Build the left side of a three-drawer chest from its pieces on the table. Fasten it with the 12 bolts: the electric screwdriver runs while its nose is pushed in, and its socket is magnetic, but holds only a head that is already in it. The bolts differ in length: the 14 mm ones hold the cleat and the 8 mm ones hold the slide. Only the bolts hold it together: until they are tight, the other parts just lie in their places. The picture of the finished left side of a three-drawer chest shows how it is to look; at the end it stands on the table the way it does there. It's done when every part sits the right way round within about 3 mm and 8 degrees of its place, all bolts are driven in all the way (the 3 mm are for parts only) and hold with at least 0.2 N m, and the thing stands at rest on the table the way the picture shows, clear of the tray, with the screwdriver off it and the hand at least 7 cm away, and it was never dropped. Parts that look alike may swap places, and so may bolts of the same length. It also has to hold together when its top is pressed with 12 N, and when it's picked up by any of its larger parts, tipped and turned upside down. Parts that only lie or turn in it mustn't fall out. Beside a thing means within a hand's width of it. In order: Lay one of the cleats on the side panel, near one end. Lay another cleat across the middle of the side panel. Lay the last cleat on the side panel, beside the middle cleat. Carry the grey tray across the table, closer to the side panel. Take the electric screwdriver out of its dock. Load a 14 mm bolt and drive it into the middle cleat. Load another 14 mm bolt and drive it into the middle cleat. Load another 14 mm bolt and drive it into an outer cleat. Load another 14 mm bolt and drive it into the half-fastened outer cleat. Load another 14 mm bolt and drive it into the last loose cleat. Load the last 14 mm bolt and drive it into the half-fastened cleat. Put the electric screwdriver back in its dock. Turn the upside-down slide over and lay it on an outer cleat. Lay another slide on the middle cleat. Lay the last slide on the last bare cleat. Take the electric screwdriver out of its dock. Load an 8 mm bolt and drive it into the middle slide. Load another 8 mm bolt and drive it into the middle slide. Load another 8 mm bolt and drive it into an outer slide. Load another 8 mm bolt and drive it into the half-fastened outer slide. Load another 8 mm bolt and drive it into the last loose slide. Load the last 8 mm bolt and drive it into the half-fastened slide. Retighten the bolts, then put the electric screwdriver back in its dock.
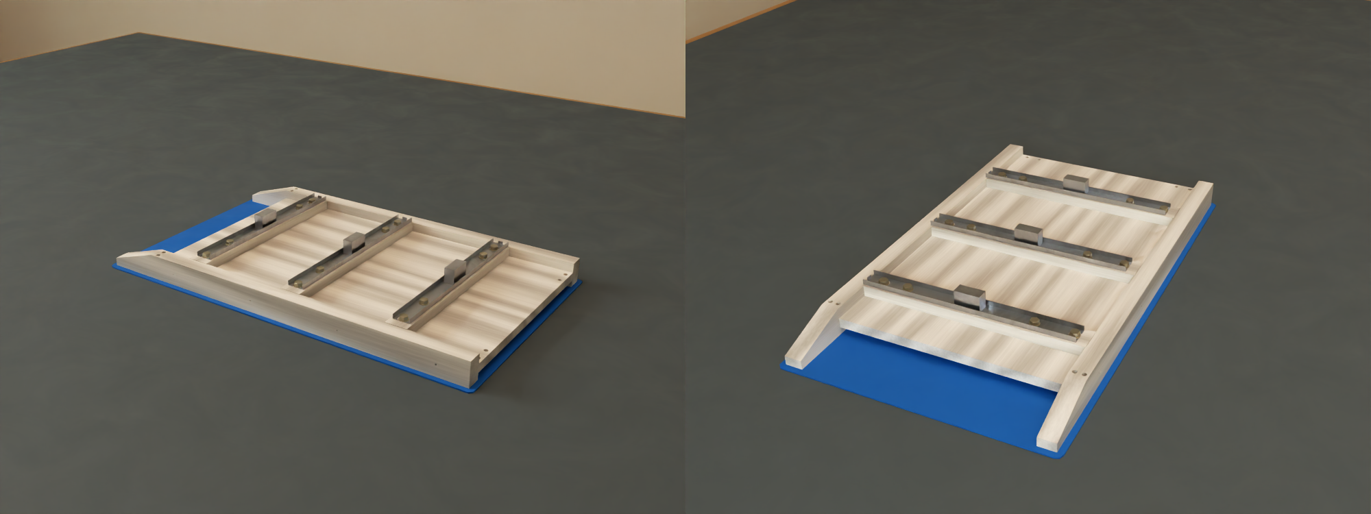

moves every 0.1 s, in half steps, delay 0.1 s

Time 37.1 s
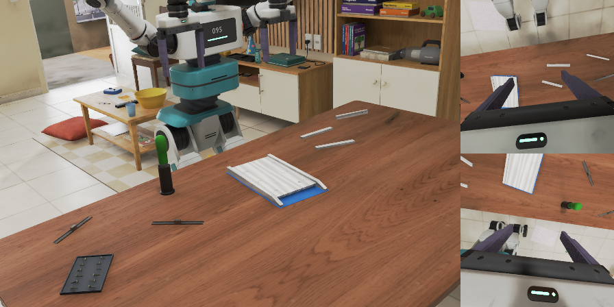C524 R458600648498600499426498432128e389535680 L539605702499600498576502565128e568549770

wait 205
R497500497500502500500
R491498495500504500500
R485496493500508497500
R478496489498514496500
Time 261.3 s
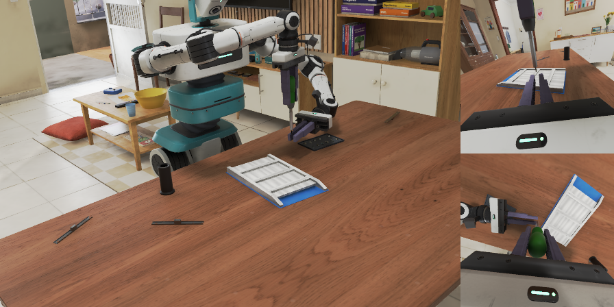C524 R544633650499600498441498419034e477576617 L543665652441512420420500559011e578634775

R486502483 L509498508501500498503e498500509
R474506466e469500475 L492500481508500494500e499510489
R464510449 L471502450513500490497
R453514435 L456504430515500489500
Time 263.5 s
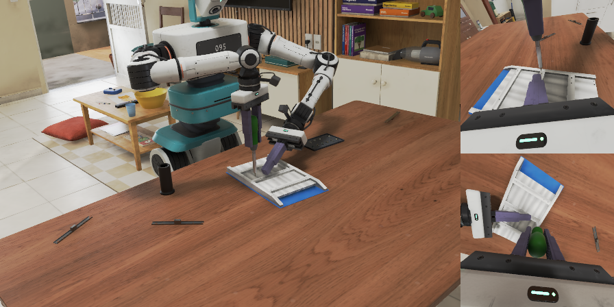C524 R511650605499600499441498419034e435587595 L517676611448547429420502560000e584620722

hold
hold
hold
hold
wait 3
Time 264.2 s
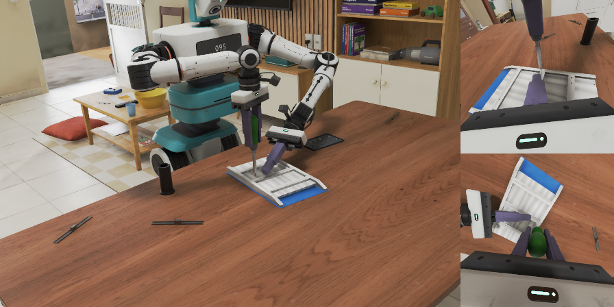C524 R511650605499600499441498419034e435587595 L517676611448547429420502560000e584620722

hold
L500502500
L502506501
L502510501
L502508501
L500506500
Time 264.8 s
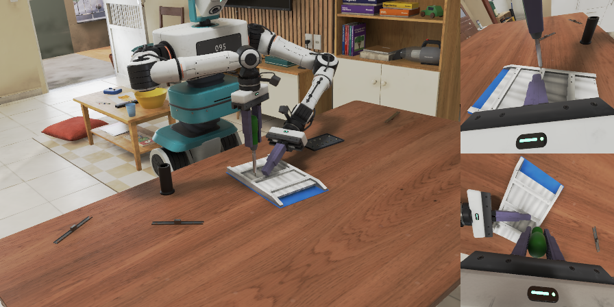C524 R511650605499600499441498419034e435587595 L517677611448547429420502560000e583622722

L500506500
L500506500
L502508501
L500510503
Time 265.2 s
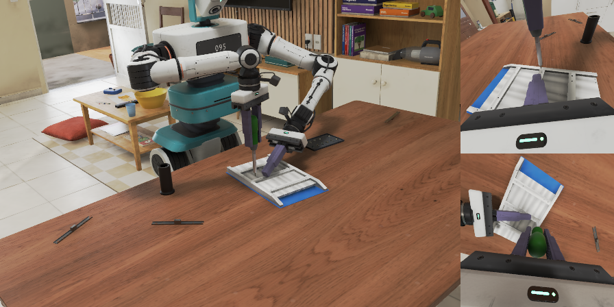C524 R511650606499600499441498419034e435587595 L517678611448547429420502560000e583623722

L500510503503500500500
hold
hold
hold
hold
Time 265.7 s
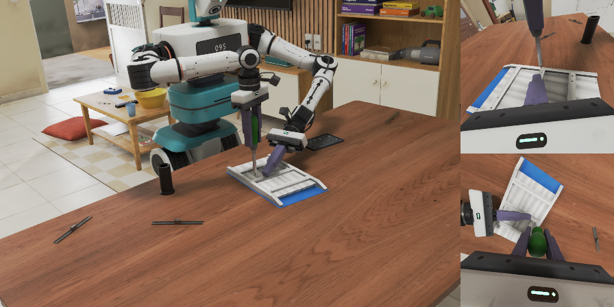C524 R511650606499600499441498419034e435587595 L517678611448547429420502560000e583623723

hold
hold
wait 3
R500502500
R502508501
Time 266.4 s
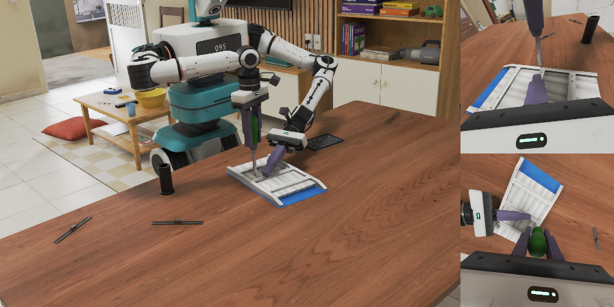C524 R511650606499600499441498419034e435587595 L517678611448547429420502560000e583623723

R500512500
R500512500
R498510499
R500508500
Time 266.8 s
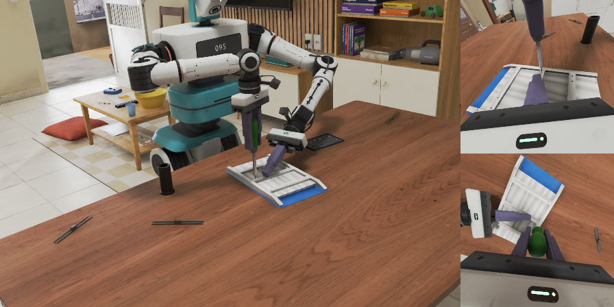C524 R511652606499600499441498419034e435588595 L517678611448547429420502560000e583623723

R500506500
R500506500
R500506500
hold
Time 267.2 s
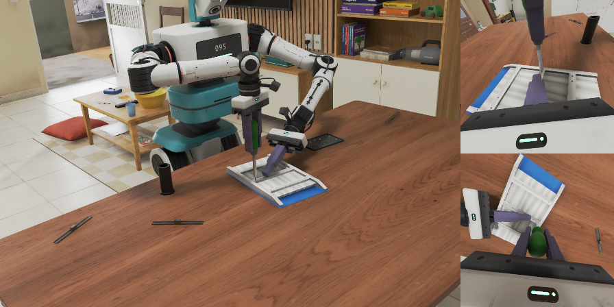C524 R511654606499600499441498419034e435589595 L517678611448547429420502560000e583623723

hold
hold
hold
hold
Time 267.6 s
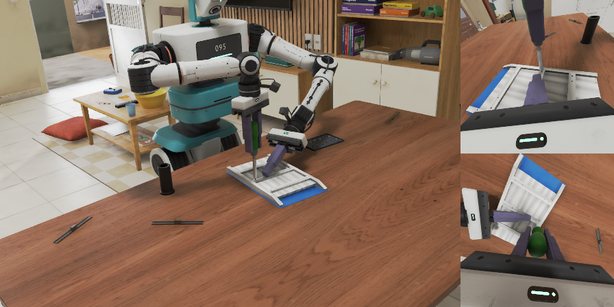C524 R511654606499600499441498419034e435589595 L517678611448547429420502560000e583623723

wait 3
R500502500
R500504500
R500508500
R499506502
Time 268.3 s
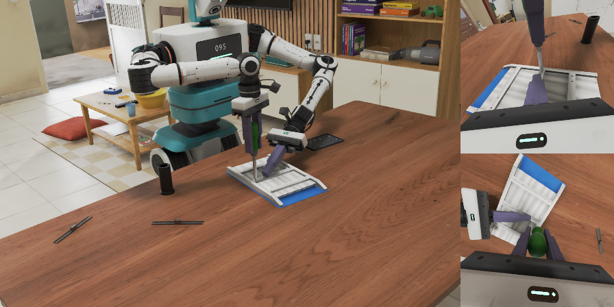C524 R511655606499600499441498419034e435590595 L517678611448547429420502560000e583623723

R499504502
hold
L500506503
L502504501
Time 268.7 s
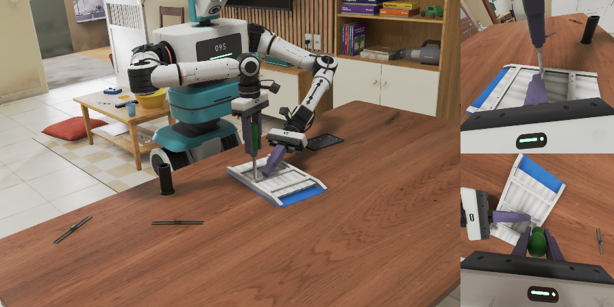C524 R510655606499600498441498419034e435590595 L517678611448547429420502560000e583623723

L502500501
L502498501
hold
L501498498
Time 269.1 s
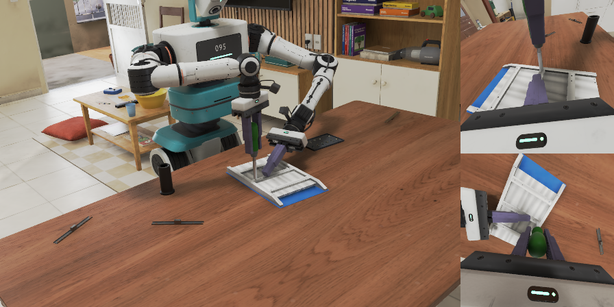C524 R510655606499600498441498419034e435590595 L517678611448547429420501560000e583622722

L500498500
hold
hold
hold
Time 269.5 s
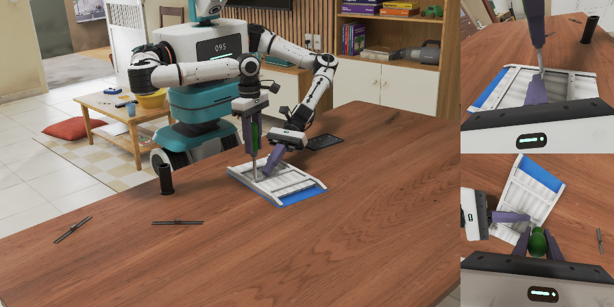C524 R510655606499600498441498419034e435590595 L517678611448548429420501560000e583622722

hold
hold
R500504500
hold
R500508500
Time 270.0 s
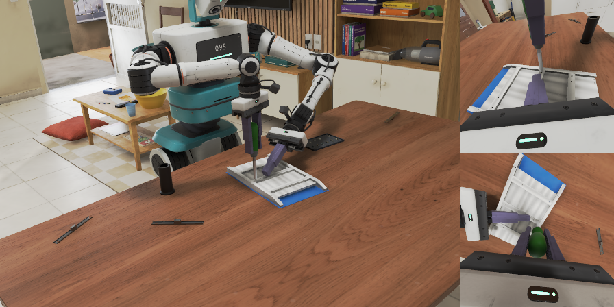C524 R511655606499600498441498419034e435590595 L517677611448548429420501560000e583622722

R500510500
R500510500
hold
hold
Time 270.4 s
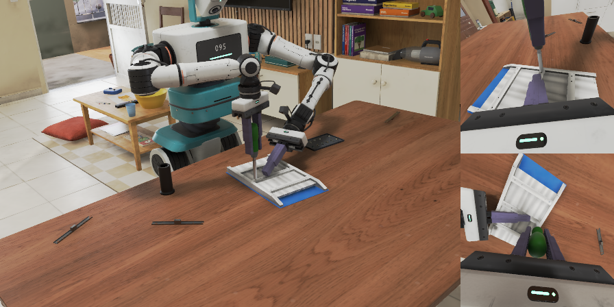C524 R511656606499600498441498419034e435590595 L517677611448548429420501560000e583622722

R500510500
hold
hold
hold
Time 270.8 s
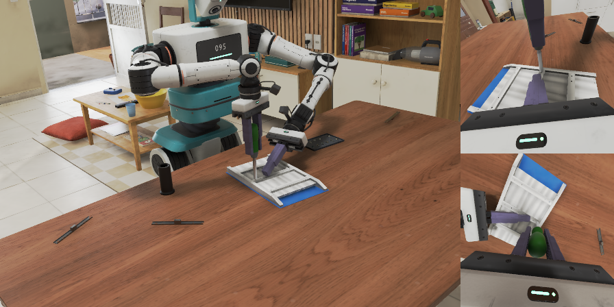C524 R511656606499600498441498419034e435590595 L517677611448548429420501560000e583622722

R499508502
hold
hold
hold
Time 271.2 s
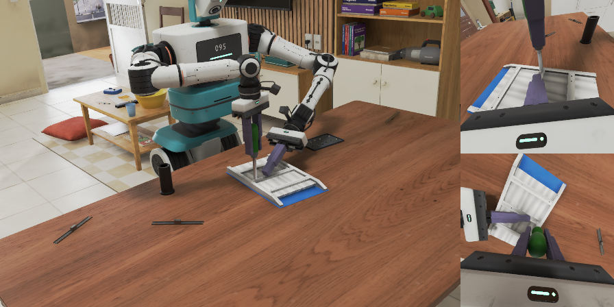C524 R511656606499600498442498419034e435590595 L517678611448548429420501560000e583622722

hold
hold
hold
R498510499
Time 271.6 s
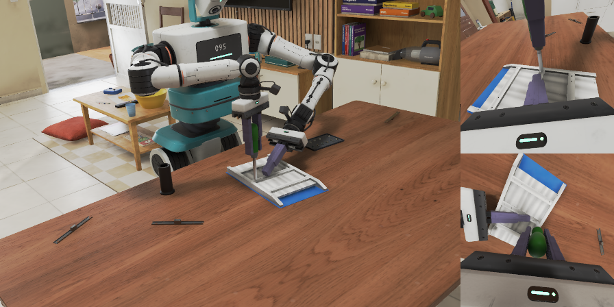C524 R511656606499600498442498419034e435590595 L517678611448548429420501560000e583622722

hold
R498508499502500501500
hold
hold
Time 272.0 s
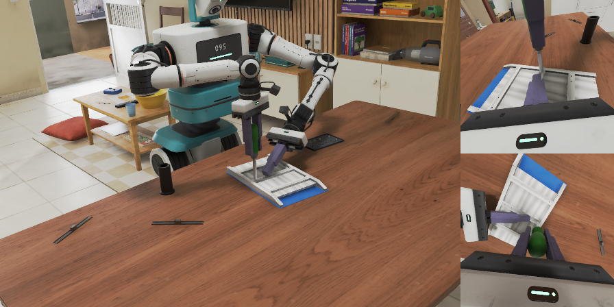C524 R511657606499600499442498419034e435591595 L517677611448548429420501560000e583622722

R499508502
hold
hold
hold
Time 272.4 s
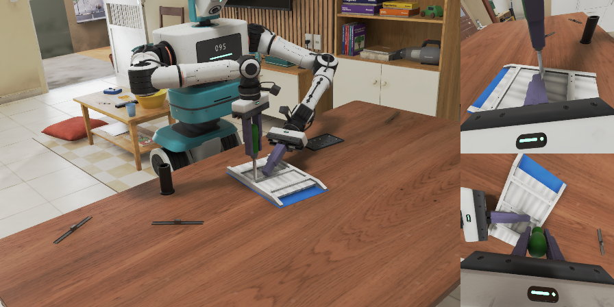C524 R511657606499600499442498419034e435591595 L517677611448548429420501560000e583622722

R500508500
hold
hold
hold
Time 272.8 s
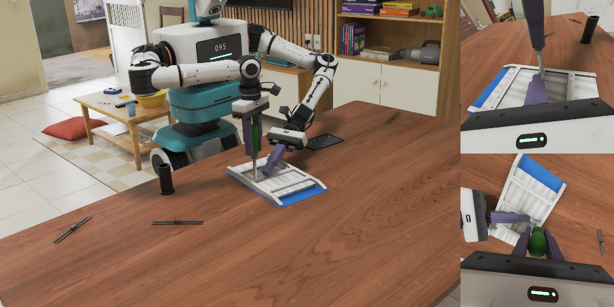C524 R511657606499600499442498419034e435591595 L517677611448548429420501560000e583622722

hold
hold
hold
hold
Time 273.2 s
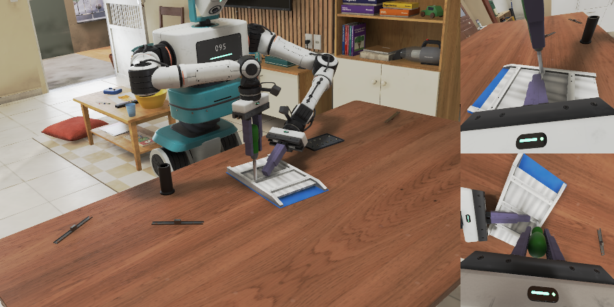C524 R511657606499600499442498419034e435591595 L517677611448548429420501560000e583622722

hold
hold
R499508502
hold
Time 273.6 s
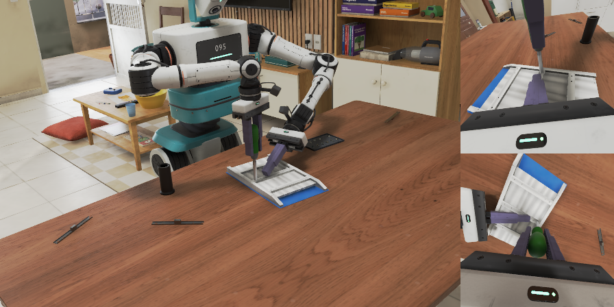C524 R511657606499600499442498419034e435591595 L517677611448548429420501560000e583622722

hold
hold
R499508502
hold
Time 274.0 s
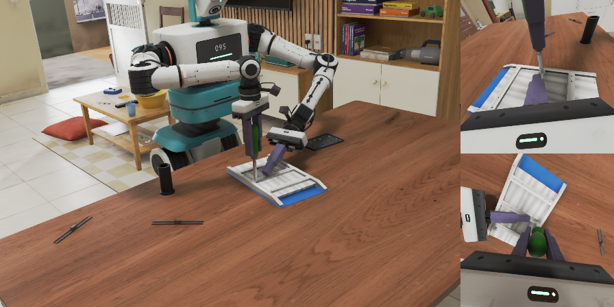C524 R511657606499600498442498418034e435591595 L517677611448548429420501560000e583622722

hold
hold
hold
R500508500
hold
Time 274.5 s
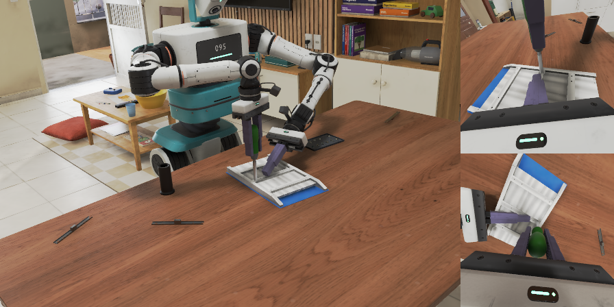C524 R511657606499600498442498419034e435591595 L517677611448548429420501560000e583622722

hold
R499508502
hold
hold
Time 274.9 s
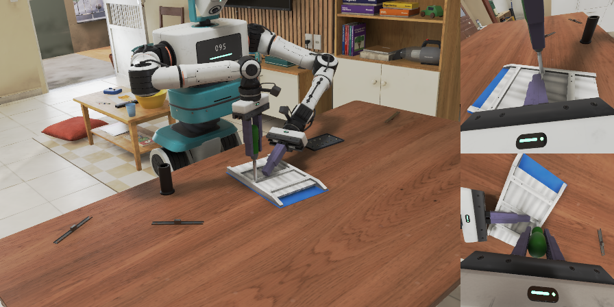C524 R511657606499600498442498419034e435591595 L517677611448548429420501560000e583622722

hold
hold
hold
hold
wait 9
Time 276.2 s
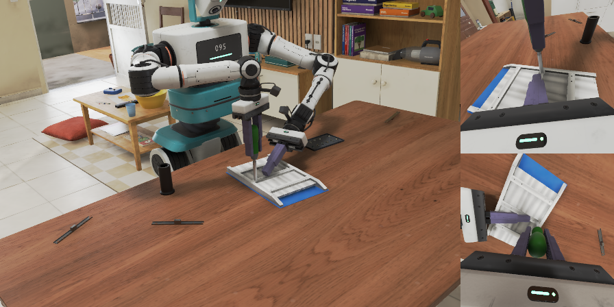C524 R511657606499600498442498419034e435591595 L517677611448548429420501560000e583622722

R499502502 L500506500
R499496502 L500512500
R499496502 L500510500
R499498502
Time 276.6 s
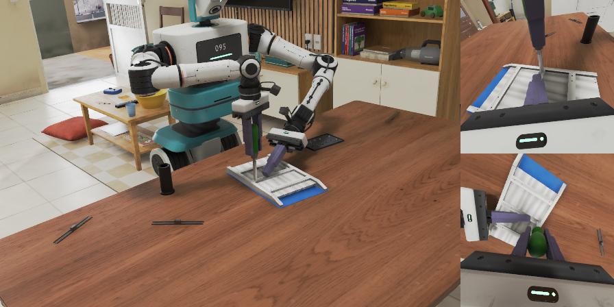C524 R511657606499600498442498419034e435591595 L517678611448547429420501560000e583623723

hold
hold
hold
hold
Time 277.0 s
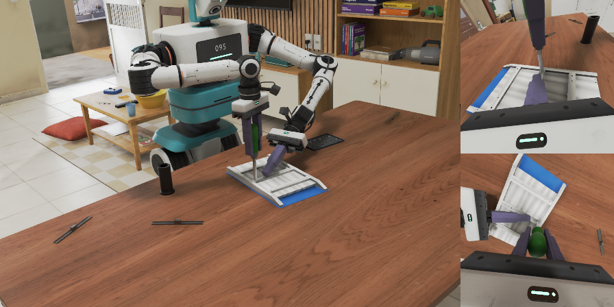C524 R511657606499600498442498419034e435591595 L517678611448547429420502560000e583623723

L500510503
hold
hold
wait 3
R500494500
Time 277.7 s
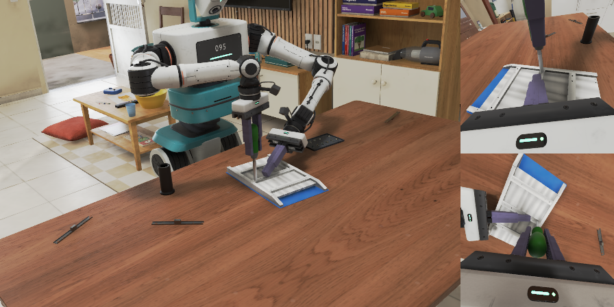C524 R511657606499600498442498419034e435591595 L517678611448547429420502560000e583624723

R500490500
R499484502
R500482500
R500484500
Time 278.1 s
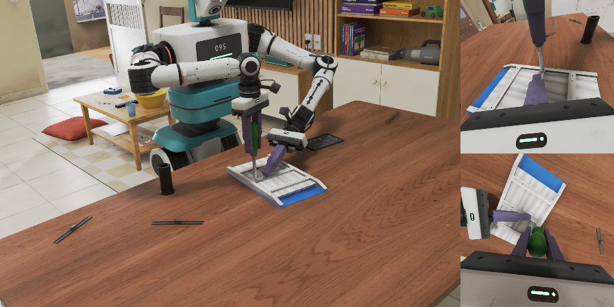C524 R510655606498600499442498419034e435590595 L517678611448547429420502560000e583624723

R500486500
R500490500 L500502503
L500492503
R501498498 L500486500
